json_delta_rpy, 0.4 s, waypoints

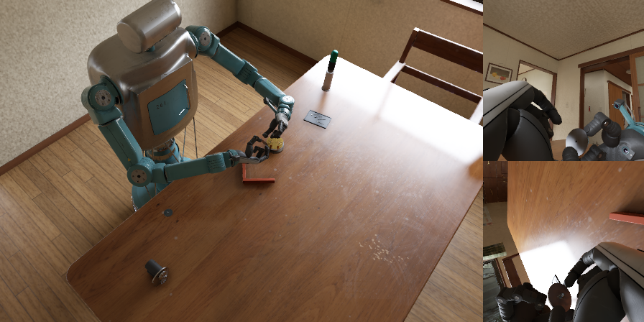R 530 144 932, 0 94 34, 50 30 -81, 17, tips 16 25 106, 17 69 108, 6 45 63. L 532 159 936, 1 -94 -34, -72 23 -66, 21, tips 16 -22 106, 17 -72 106, 6 -43 72. Base. Camera 1080 -639 2031, -40 47 -79, 75 66 1

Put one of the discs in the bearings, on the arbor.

{"right": {"position": {"x": 0.0, "y": -0.1, "z": 0.0}, "grip": 0.03, "thumb": {"thumb_x": 1.0, "thumb_y": 4.0, "thumb_z": -1.0}, "index": {"index_x": 0.7, "index_y": -4.8, "index_z": -1.7}, "middle": {"middle_x": 0.0, "middle_y": 0.0, "middle_z": -0.1}}, "left": {"position": {"x": 0.4, "y": -20.8, "z": -6.6}, "rotation": {"roll": -0.1, "pitch": -0.6, "yaw": 1.2}, "grip": 0.27, "thumb": {"thumb_x": -0.7, "thumb_y": 3.0, "thumb_z": 0.5}, "index": {"index_x": -0.6, "index_y": -3.0, "index_z": 1.1}, "middle": {"middle_x": 0.0, "middle_y": 0.0, "middle_z": 1.8}}, "base": {"forward": 0.3, "left": 0.4, "turn_left": 0.0}}
